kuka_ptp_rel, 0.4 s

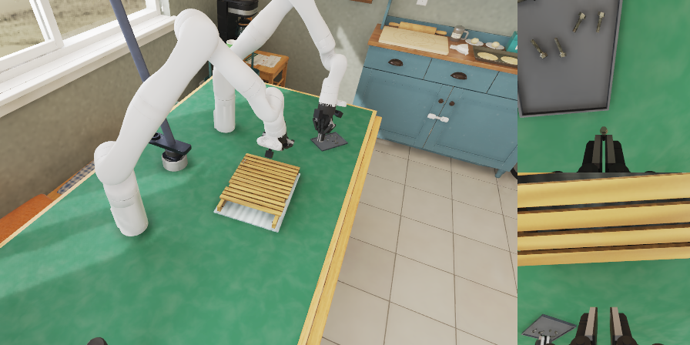R joints 47 39 0 99 -48 28 -95, 388 170 115, 0 50 -86, -100 -1 0, 12. L joints -25 40 -6 104 -26 42 -14, 512 379 70, 8 -35 -93, 80 -54 27, 2. Camera 678 -801 889, -26 69 -67, 92 40 5

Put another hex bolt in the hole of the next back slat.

R: PTP_REL {A1 -2.39, A2 3.56, A3 -3.37, A4 -1.46, A5 -6.60, A6 -2.73, A7 7.22}
L: PTP_REL {A1 -4.53, A2 -1.06, A3 -9.13, A4 4.32, A5 5.69, A6 -3.49, A7 22.17}
L: GRIP(1.0)
